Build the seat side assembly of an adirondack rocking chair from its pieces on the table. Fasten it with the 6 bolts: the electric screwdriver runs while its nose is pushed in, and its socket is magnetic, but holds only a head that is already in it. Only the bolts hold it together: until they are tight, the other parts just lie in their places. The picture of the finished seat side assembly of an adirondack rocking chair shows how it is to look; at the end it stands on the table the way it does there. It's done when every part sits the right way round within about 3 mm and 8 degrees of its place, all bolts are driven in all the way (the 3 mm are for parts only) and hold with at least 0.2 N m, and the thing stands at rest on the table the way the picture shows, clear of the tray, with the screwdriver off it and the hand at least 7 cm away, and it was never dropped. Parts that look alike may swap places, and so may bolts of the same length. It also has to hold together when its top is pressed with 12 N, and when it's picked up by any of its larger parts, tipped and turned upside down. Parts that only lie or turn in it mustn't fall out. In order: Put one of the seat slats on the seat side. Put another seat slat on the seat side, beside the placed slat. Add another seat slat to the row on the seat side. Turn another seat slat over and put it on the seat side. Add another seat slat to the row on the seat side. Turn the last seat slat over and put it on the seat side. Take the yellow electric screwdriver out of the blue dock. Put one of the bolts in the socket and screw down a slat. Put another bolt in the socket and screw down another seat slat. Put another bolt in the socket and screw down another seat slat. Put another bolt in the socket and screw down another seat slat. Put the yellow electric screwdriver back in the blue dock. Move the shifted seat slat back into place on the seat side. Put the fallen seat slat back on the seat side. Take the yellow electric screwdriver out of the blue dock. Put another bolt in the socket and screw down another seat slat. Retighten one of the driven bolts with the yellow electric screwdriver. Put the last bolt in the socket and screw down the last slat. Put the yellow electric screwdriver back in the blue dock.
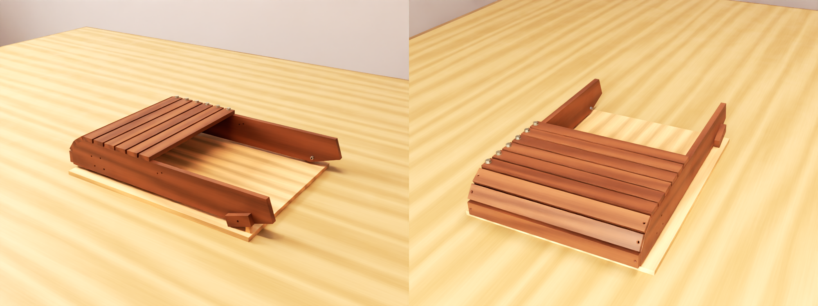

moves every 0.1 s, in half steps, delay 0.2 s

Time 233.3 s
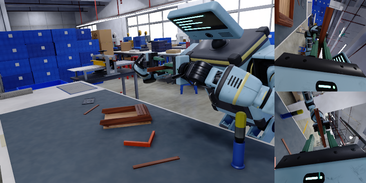C516 R531538492543501410500400499042e517573610 L532538474457501590500400501015e618562388

B499472512
B499469513
B499466514
B499465515
B499464515
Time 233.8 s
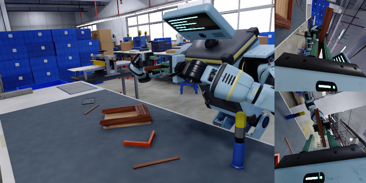C516 R527538501547501412500400499042e510573617 L528538483454501589500400501015e618562399

B499463515
B499462516
B499462516
B499463516
B499465515
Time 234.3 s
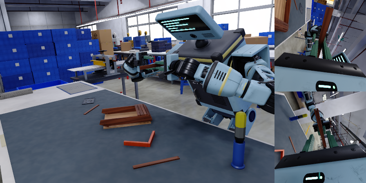C516 R520538513552501414500400500042e496573627 L523538495448501586500400501015e618562417

B499467514
B499468513
B499470513
B499473511
B499477510
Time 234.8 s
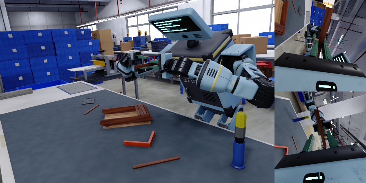C516 R513538525557500418500400500042e481573638 L517538507443501582500400501015e616562436

B499481508
B499484507
B500488505
B500492503
hold
